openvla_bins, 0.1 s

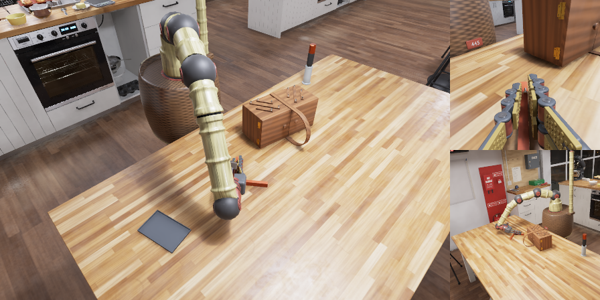R 46 48 1129, 14 -44 88, 99 7 -12, 10. Base. Camera 1587, -2 -74 -67

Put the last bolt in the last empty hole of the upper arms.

128 128 128 128 128 128 0 128 128 128
